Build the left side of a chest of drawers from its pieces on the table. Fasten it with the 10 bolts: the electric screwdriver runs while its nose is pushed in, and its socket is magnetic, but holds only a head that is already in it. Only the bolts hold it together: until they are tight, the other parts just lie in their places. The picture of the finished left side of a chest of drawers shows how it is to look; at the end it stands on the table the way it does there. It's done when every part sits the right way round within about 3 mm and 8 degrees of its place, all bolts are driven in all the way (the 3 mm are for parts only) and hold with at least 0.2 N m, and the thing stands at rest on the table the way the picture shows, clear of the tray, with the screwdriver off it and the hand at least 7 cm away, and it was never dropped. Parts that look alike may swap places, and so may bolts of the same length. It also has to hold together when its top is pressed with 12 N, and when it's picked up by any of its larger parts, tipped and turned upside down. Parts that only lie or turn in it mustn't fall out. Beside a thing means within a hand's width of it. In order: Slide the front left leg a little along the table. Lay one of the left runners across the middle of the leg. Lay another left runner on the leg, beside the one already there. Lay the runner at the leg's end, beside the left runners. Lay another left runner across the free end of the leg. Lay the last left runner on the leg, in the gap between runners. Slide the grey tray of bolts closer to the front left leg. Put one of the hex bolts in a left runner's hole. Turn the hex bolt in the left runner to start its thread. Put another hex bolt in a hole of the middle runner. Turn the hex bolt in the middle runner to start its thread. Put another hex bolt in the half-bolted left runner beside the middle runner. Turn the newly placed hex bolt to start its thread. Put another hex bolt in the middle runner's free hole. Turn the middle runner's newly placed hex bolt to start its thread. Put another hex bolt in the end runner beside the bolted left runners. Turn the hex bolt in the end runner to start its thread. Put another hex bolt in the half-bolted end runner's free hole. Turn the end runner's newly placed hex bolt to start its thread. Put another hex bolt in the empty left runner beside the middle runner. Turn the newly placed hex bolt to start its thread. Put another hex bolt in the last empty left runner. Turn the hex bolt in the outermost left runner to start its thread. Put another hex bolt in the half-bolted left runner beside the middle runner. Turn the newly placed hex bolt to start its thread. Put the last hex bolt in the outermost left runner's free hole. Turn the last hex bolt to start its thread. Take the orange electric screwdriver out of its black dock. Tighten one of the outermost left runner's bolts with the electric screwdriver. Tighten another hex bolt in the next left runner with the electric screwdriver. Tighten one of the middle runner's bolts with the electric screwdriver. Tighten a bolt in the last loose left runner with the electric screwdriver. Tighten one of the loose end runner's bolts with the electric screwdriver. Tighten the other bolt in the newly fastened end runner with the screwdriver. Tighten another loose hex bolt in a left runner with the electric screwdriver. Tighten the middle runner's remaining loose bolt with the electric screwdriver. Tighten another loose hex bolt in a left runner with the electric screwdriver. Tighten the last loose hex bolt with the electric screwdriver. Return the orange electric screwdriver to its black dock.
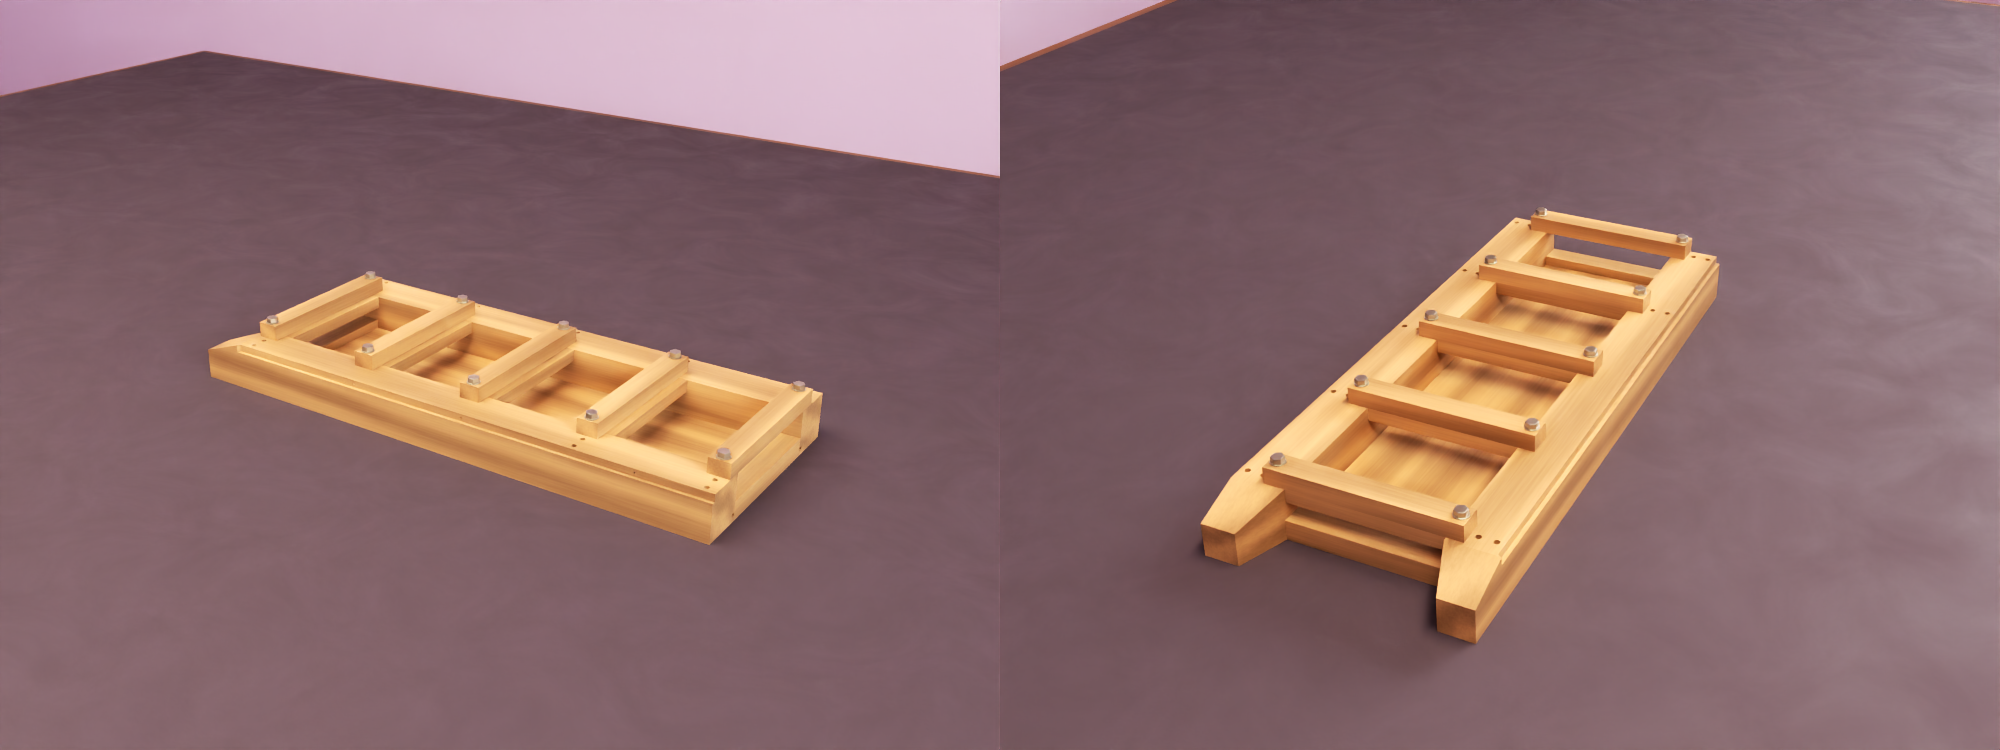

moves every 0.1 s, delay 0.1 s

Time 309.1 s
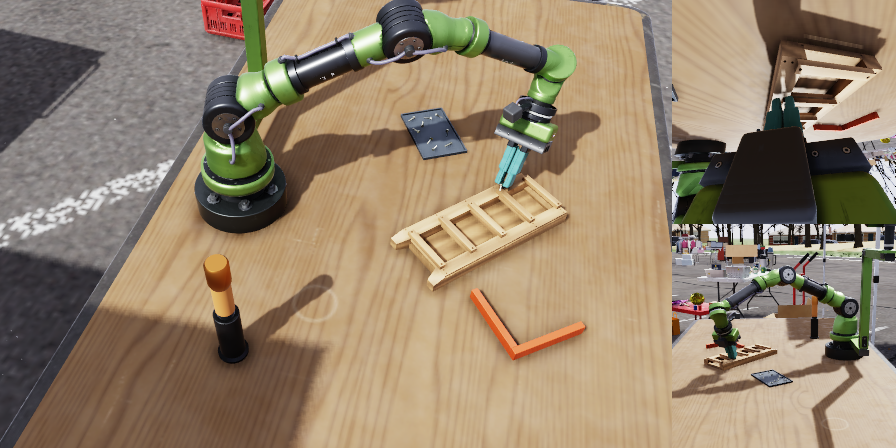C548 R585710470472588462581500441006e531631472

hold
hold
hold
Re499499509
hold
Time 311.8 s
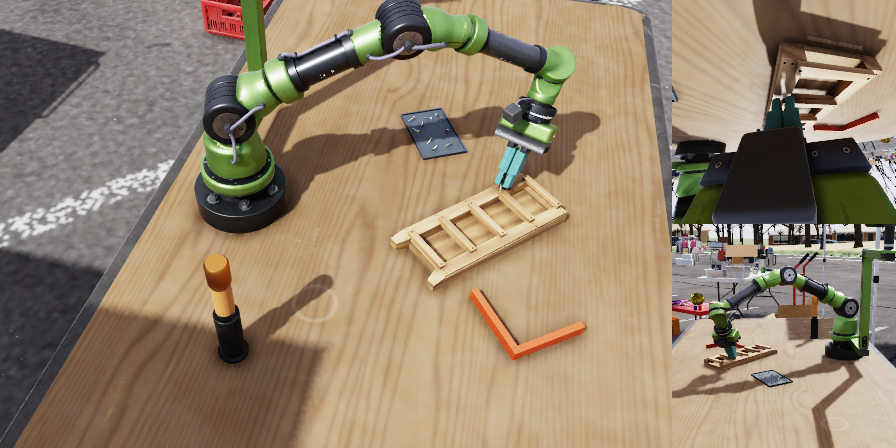C548 R585711470472588462581500441006e531631474

R500503500
R500503500
hold
hold
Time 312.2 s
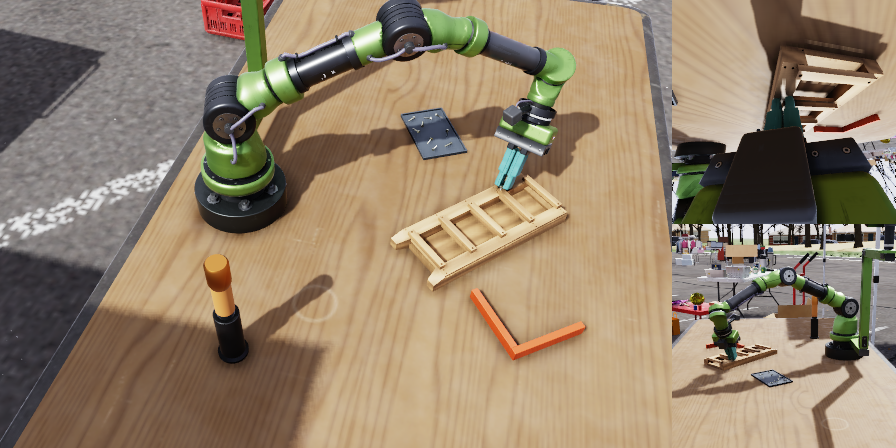C548 R585712470472588462581500441006e531632474

hold
hold
hold
R500502500500500500500e499500505
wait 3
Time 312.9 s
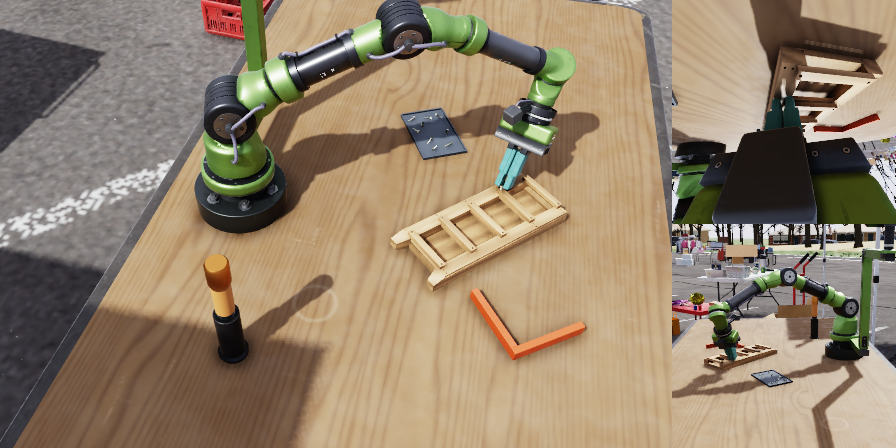C548 R585712470472588462581500441006e531632476

R500501500
R500500500
R500499499
R499499499
hold
R499501500
hold
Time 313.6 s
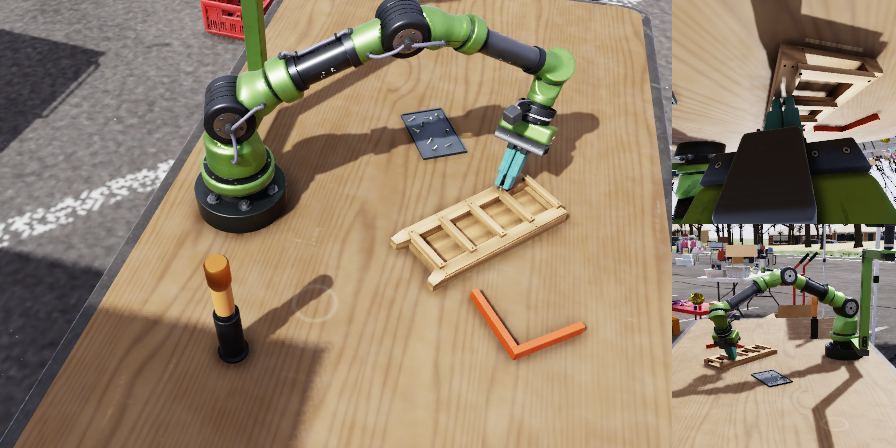C548 R585711470472588462581500441006e531631475

R500502500
hold
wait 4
Re499500505
hold
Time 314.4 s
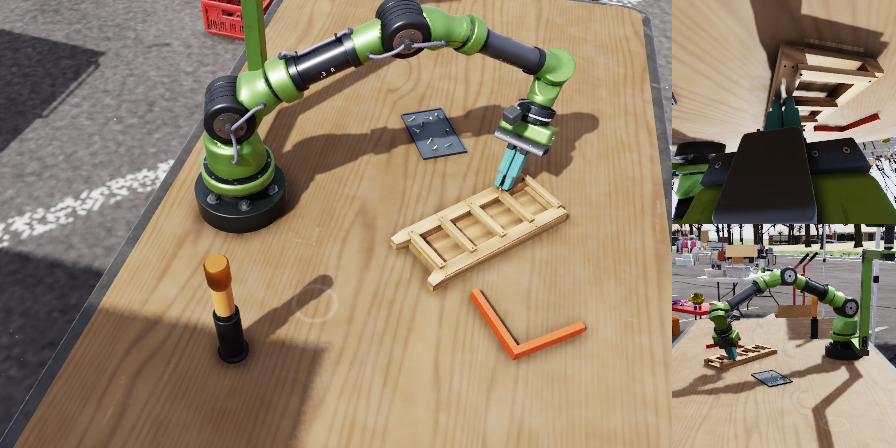C548 R585712470472588462581500441006e531631476

hold
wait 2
R500500500
R499499500
hold
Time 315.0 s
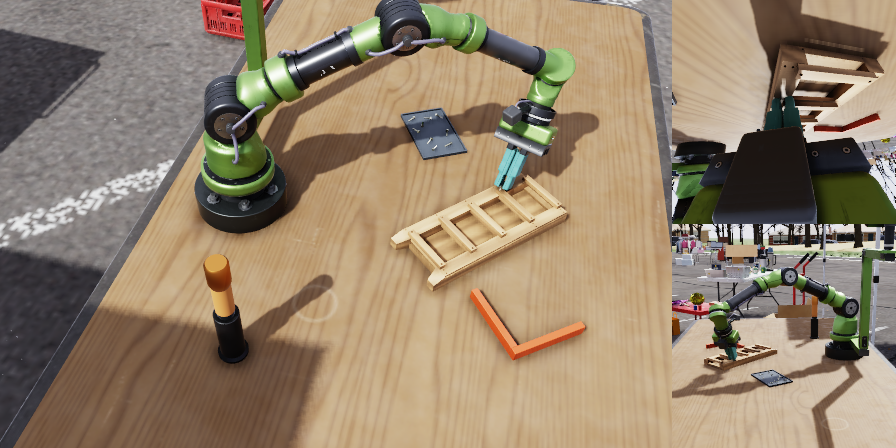C548 R585711470472588462581500441006e530631477

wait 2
R500501500
R500502500
R500502500
hold
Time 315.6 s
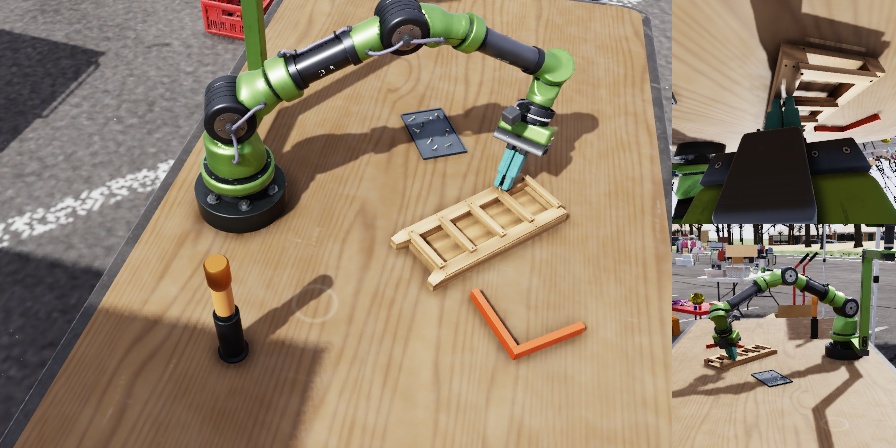C548 R585712470472588462581500441006e530631477

hold
hold
hold
Re499500505
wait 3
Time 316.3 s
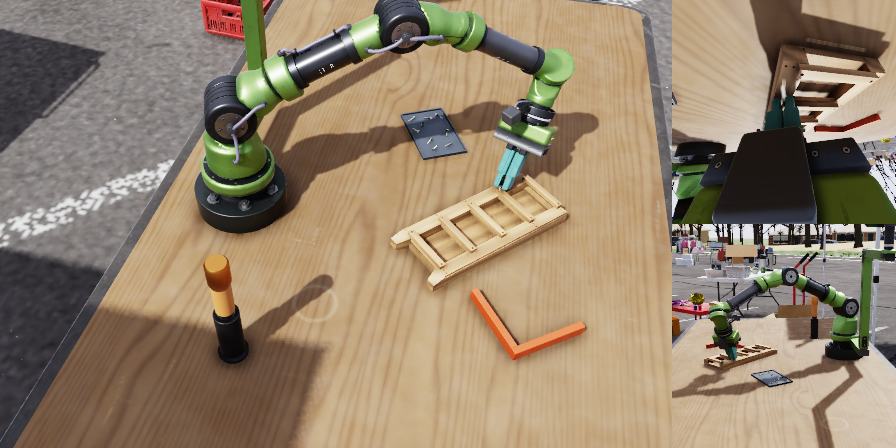C548 R585712470472588462581500441006e530631478

hold
hold
hold
hold
hold
R500501500500500500516
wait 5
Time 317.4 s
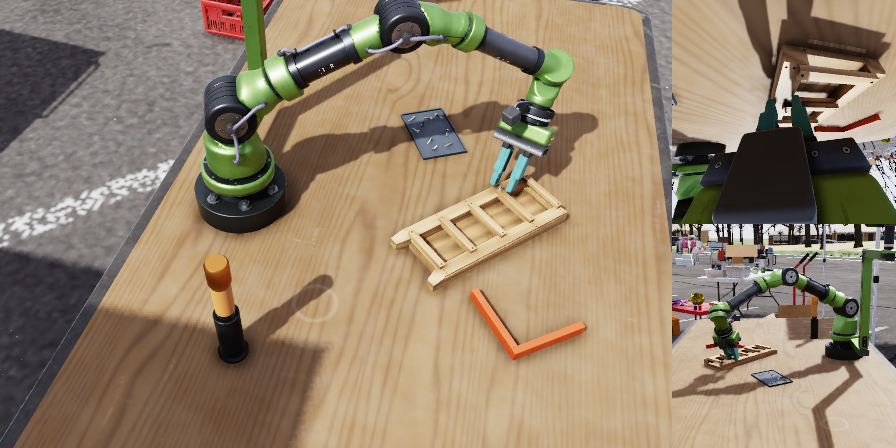C548 R585712470472588462581500441022e530631478

hold
R500498500
R500495500
R500492500
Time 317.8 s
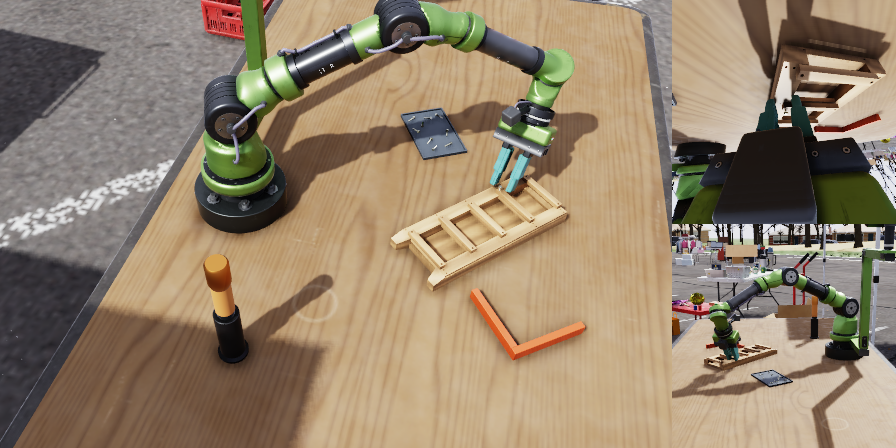C548 R585712470472588462581500441022e530630478

R500489500501498500500
R500489500505490502500
R500491499509481504500
R500494499514470506500
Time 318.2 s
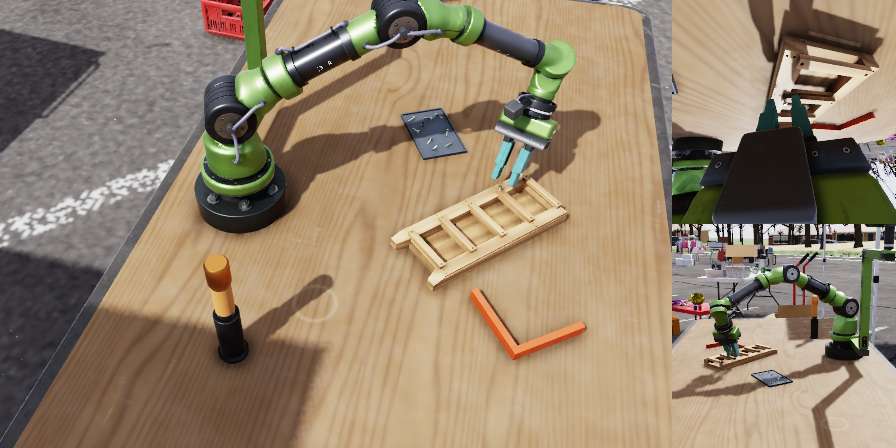C548 R585707470474590464586505450022e528626476

R499498499518461507500
R499500498519455507500
R499500498519453505500
R499500499518452503500
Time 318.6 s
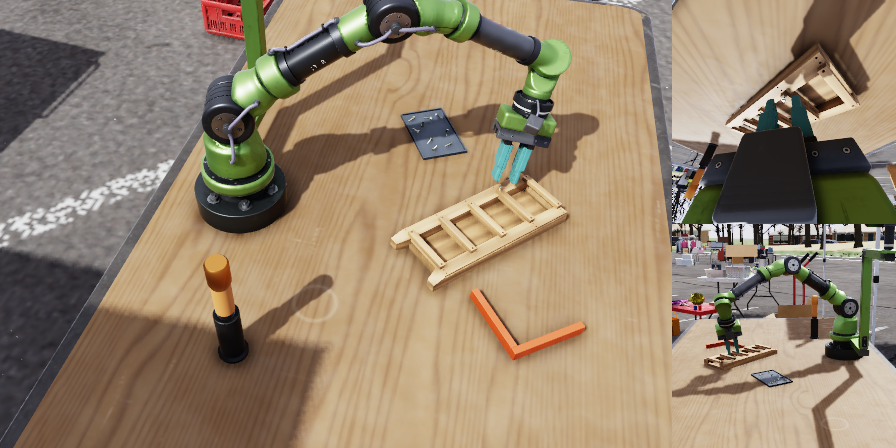C548 R584706469484596476598519511022e523619466

R499500499516452502500
R499500498514452500500
R499500498513453498500
R499500499510460497500
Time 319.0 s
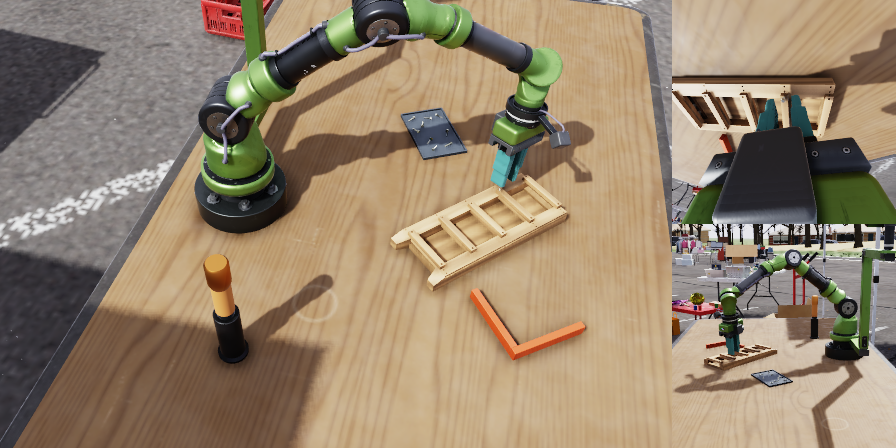C548 R584706468495599491564510576022e518614455

R499501499507470497500
R500502499504482498500
R500502499502493499500
hold
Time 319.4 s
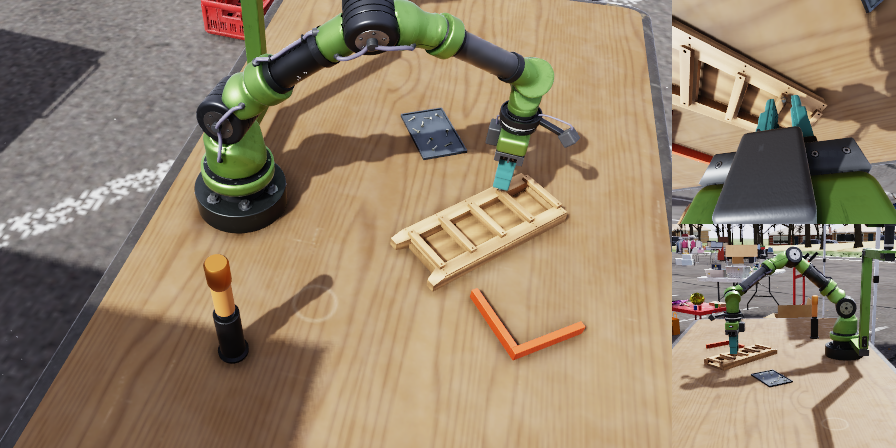C548 R583707468500600499531500595022e516614450

hold
hold
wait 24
R500502501
R500506501
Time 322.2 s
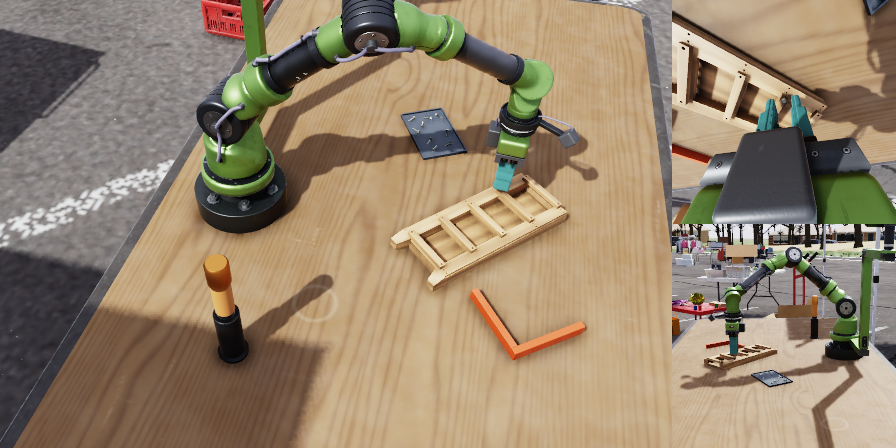C548 R583707468500600500531500595022e516614450

R500508500
R501507500
R500505500
R500503500
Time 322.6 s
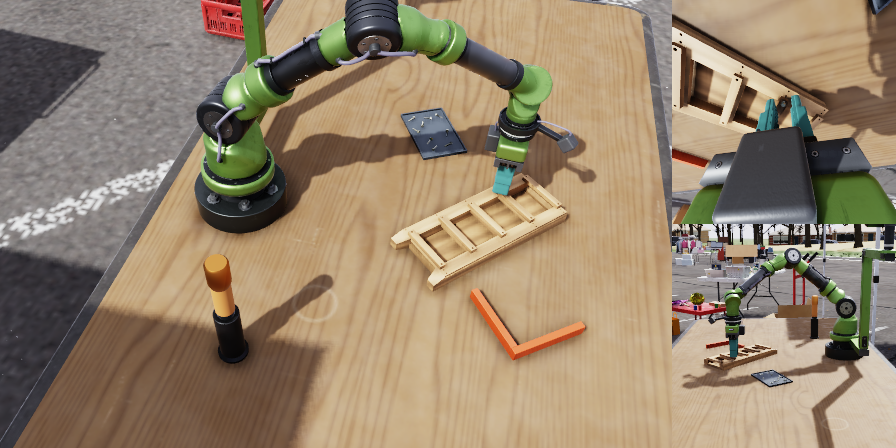C548 R583710468500600500531500595022e518615450

hold
hold
R500500500500500500494
hold
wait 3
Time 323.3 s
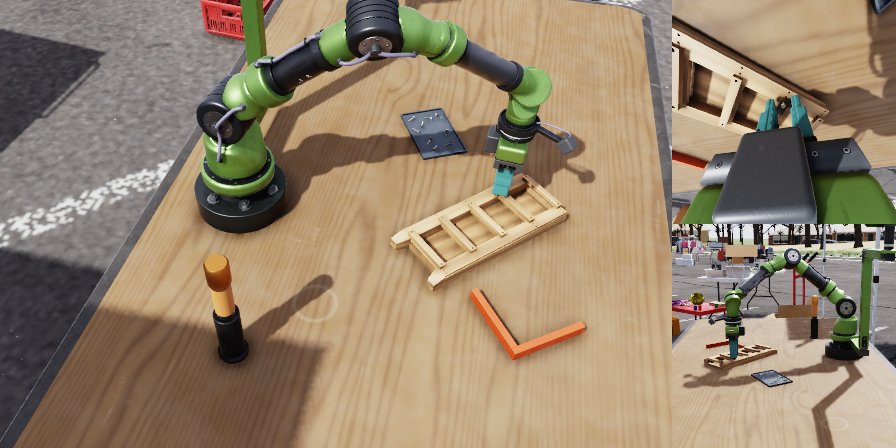C548 R583711468500600500531500595020e518615450

R500500500500500500494
hold
R500500500500500500497
hold
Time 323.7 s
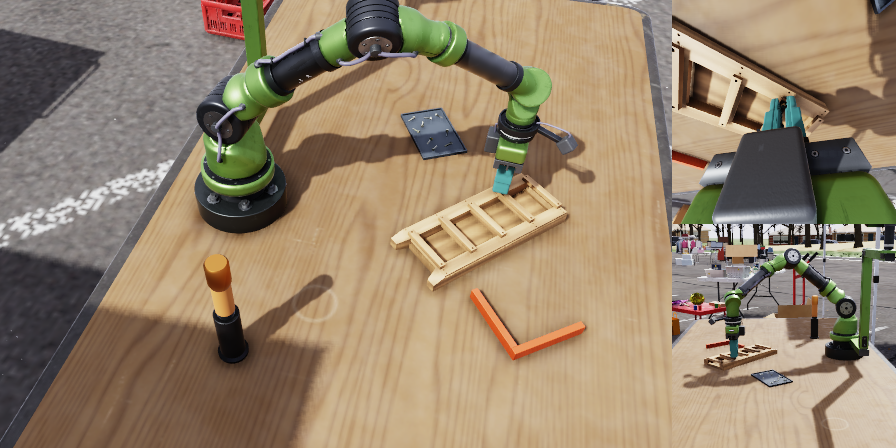C548 R583711468500600500531500595006e518615450

R500500500500500500497
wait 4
R499501500
R500502500
R500502500500506500500
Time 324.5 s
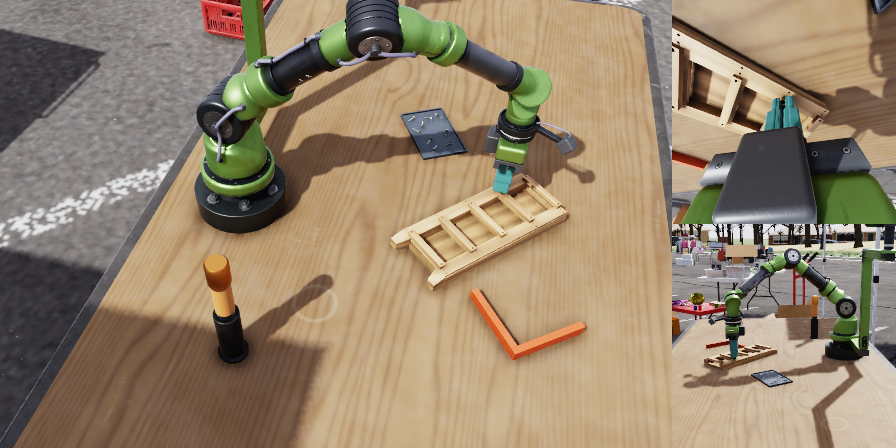C548 R583711468500600500531500595006e518615450

R500502500500526500500
R500502500500545500500
R500502500500552500500
R500502500501554500500
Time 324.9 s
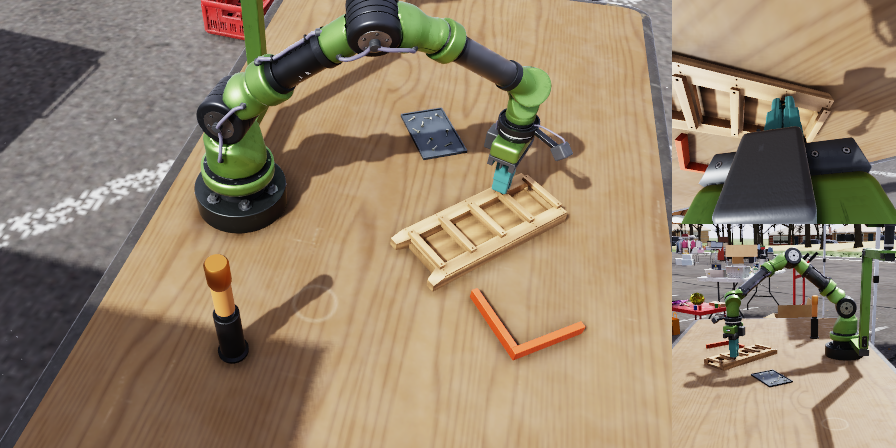C548 R583711468500600500570500572006e518614453

R499502500501554500500
R499502501500554501500
R499502501500554501500
R500502501501554500500
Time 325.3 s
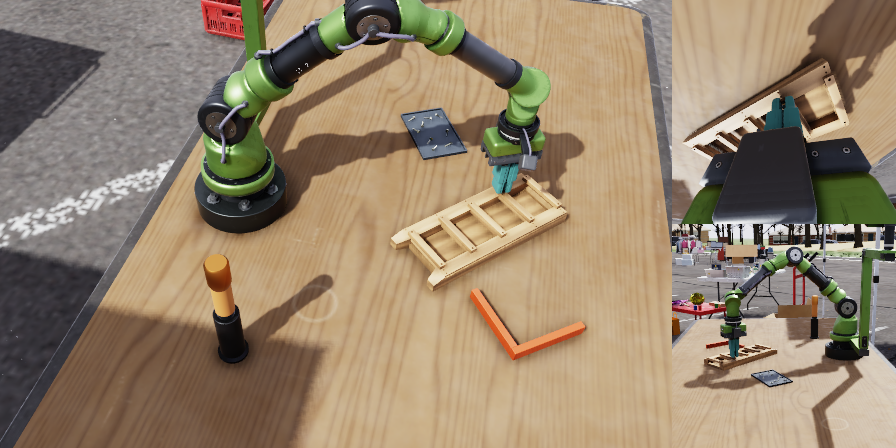C548 R584711468500600500600500500006e517613458

R500502500501554500500
R500503501500553500500
R500502501500553500500
R500502501501554500500
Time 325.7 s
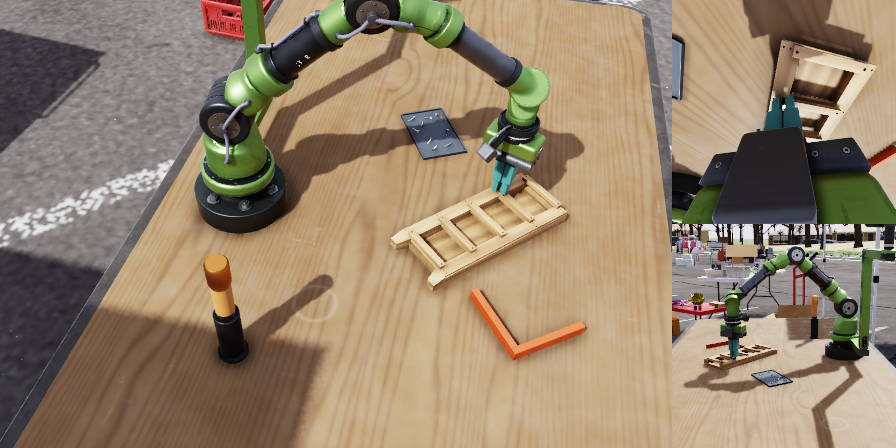C548 R583711468500600500569499428006e517612464

R500503501501554500500
R500503501500554500500
R500503501500554500500
R500503501501554500500
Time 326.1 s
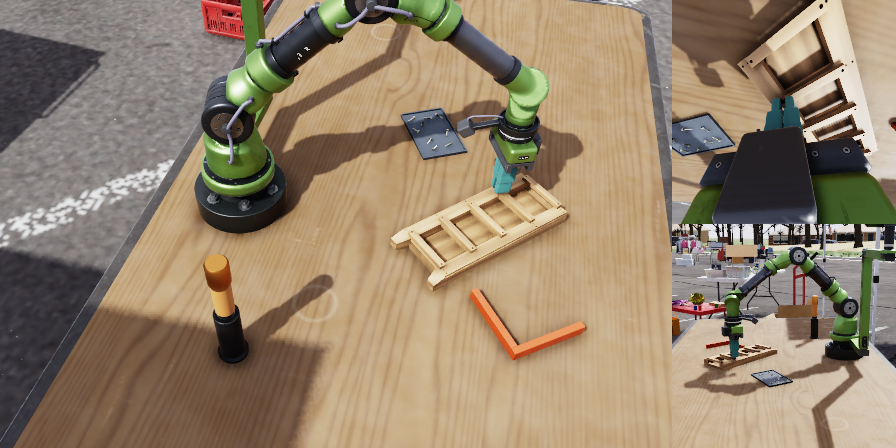C548 R583711468500600500496500400006e517612469

R500503501501553500500
R501502501500553500500
R501502501500554500500
R501502501500554499500
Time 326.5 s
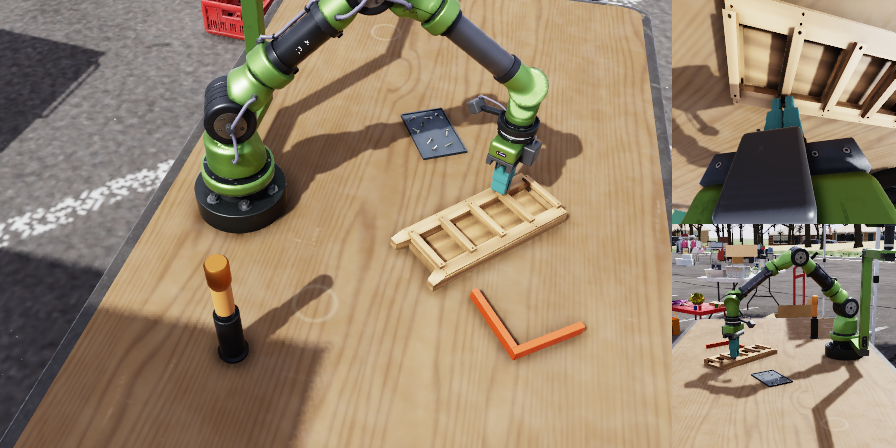C548 R583711468500600500426500433006e517612475

R501502501500554499500
R501502501501554500500
R500502501501554500500
R500502501500553500500
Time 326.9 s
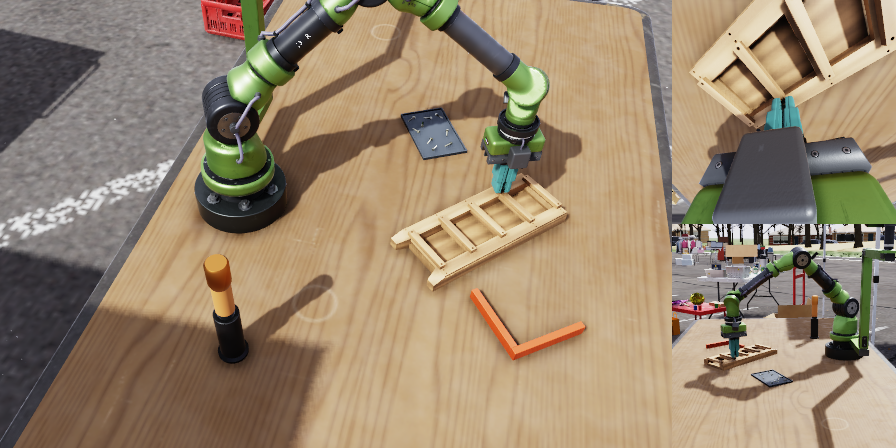C548 R583711468500600500400500508006e518614481

R500502500500553500500
R500501500500554500500
R500501500500554500500
R500501500500554500500
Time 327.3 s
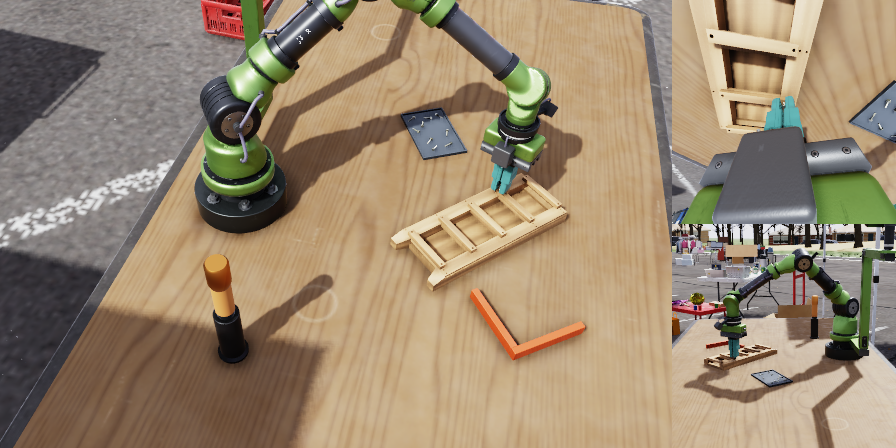C548 R583711468500600500436500577006e518616488

R500501500500553500500
R500501500500553500500
R500501500500553500500
R499501501500546500516
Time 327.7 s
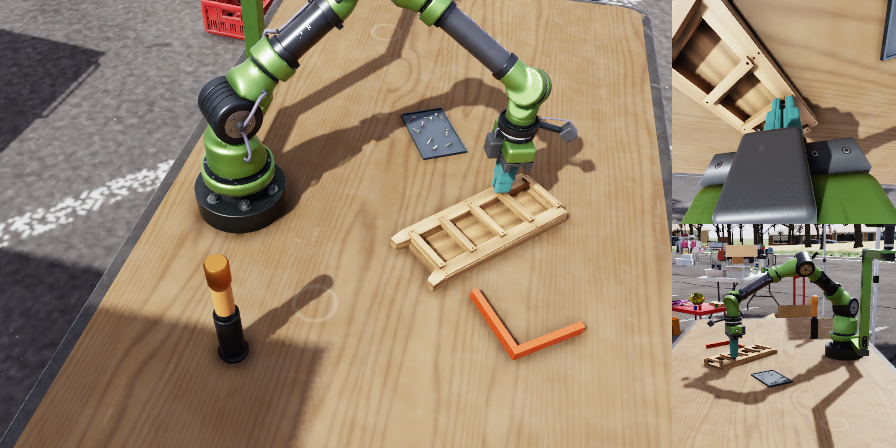C548 R583711468500600500512500599006e518620495

R499501501500526500500
hold
R500501500500501501500
hold
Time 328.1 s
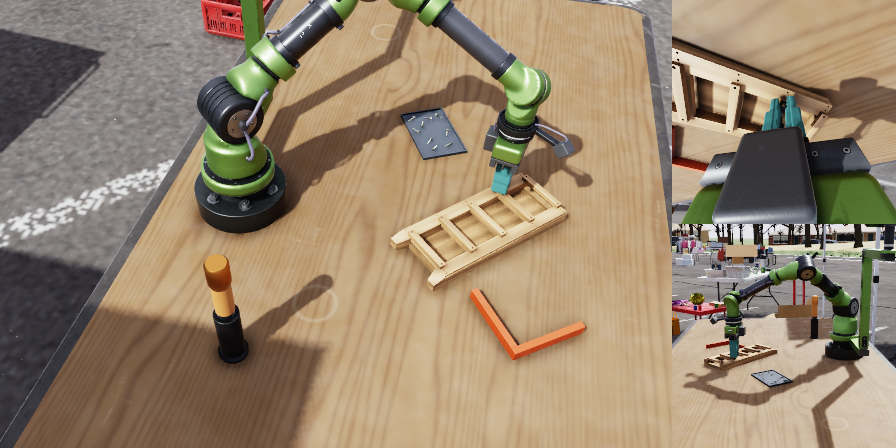C548 R583711468500600500544500590022e518622498

hold
hold
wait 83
R500499500
R500497500
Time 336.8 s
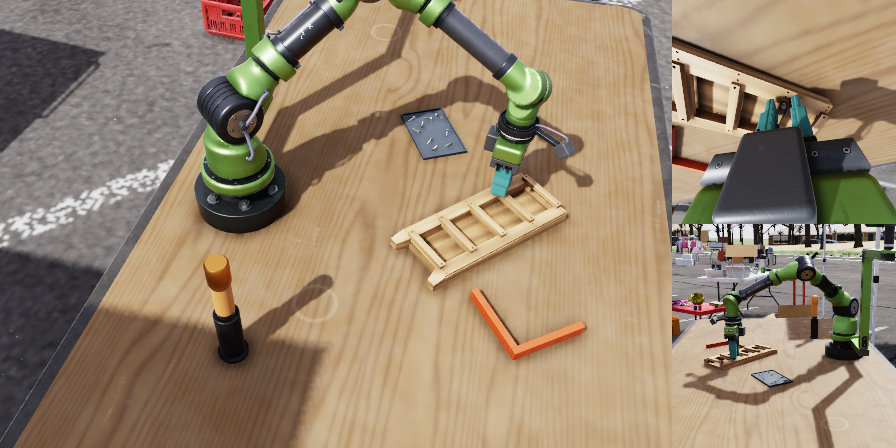C548 R583711468500600500544500590022e518622497

R499494501499499500500
R497491504498497501500
R494491507496493503491
R491493512494488505500
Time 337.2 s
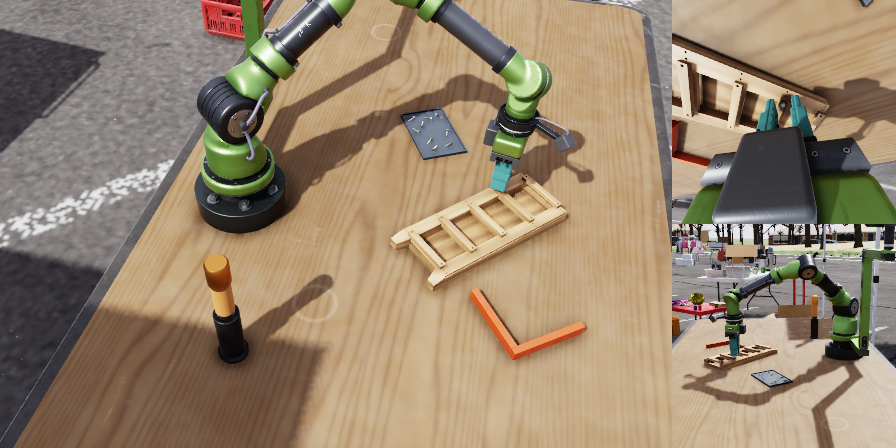C548 R582708470498600497539504592022e516621499

R488497517493484507500
R485500520491480509500
R483502522490478511500
R482503523490477513500
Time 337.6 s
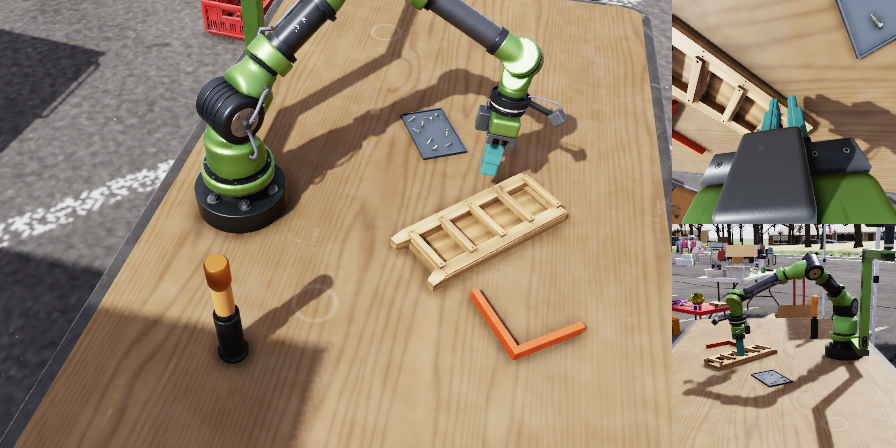C548 R576707478488598482509519598013e513621506

R482503523491478514500e496503509
R483502524492478515500e499499500
R483500524492479516500e502499497
R483499524493479516500e504503498
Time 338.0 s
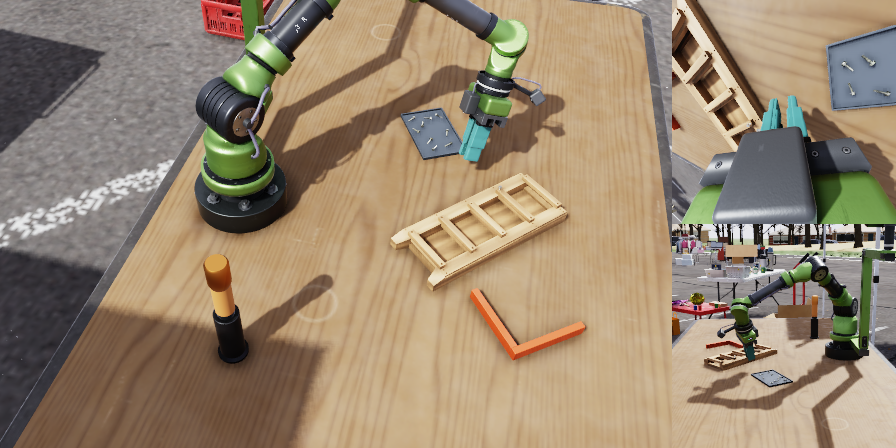C548 R568708489476590464471529591013e512622508

R483499524493480517500e505507501
R483499524494481519500e507512504
R484500523495481520500e508517507
R484502523495482520500e508521508
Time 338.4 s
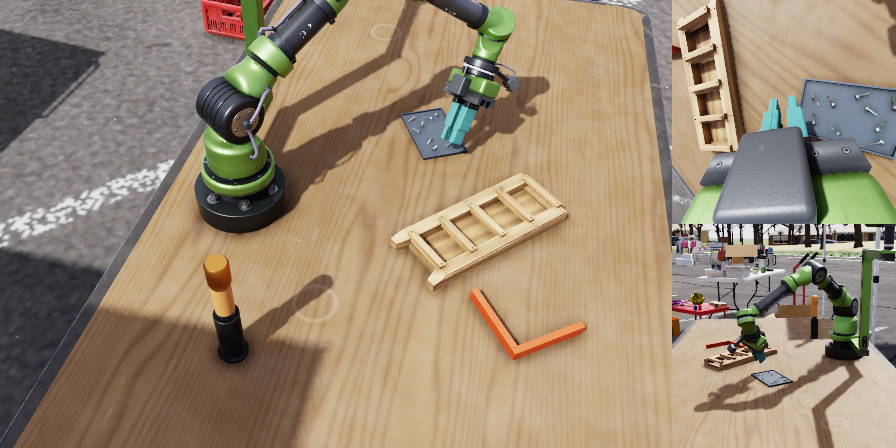C548 R561707499466578448438523575013e515627509

R485504523495484520500
R487507520496486520500e508529511
R490510517497488517500
R493511511498491513500
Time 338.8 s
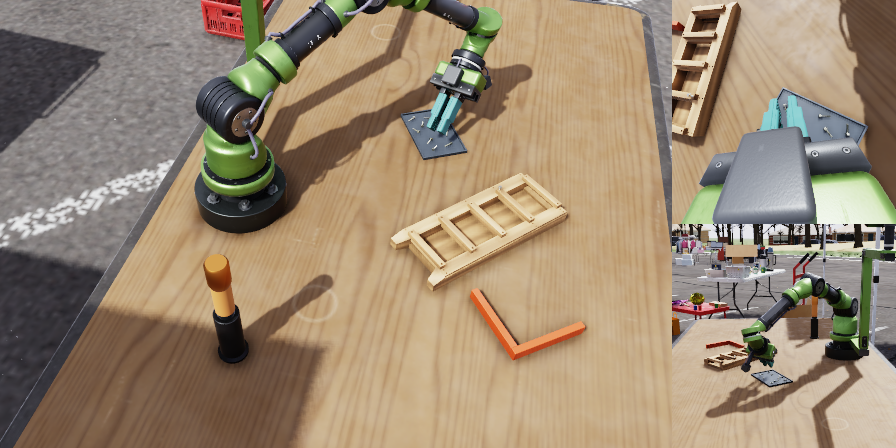C548 R556710508458564435419507558013e518639514

R496511507499494509500
R498508503
R499505501
R500502500500500500500
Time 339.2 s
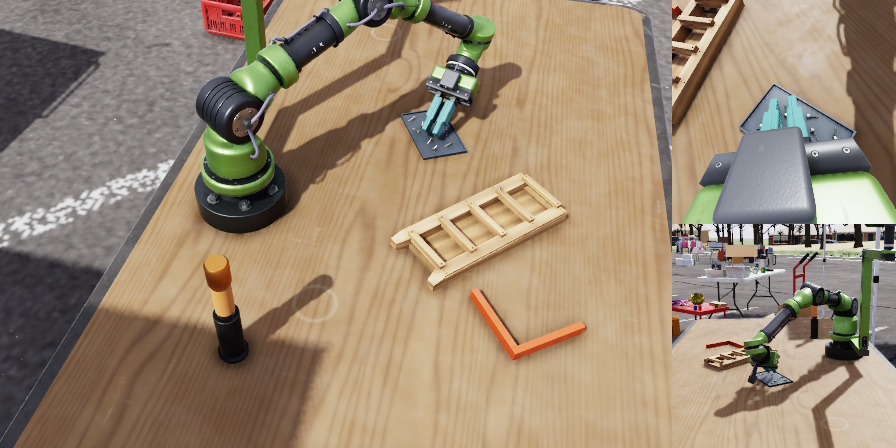C548 R554714510457560432416500554013e518644516

hold
hold
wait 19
R500501500
R500503500
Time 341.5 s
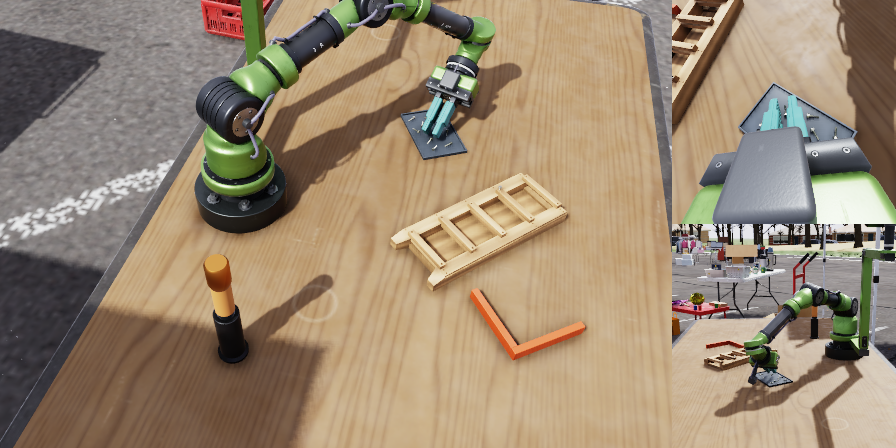C548 R555714510457560432416500554013e519644516

R501504500
R501505500
R500505499
R500504500
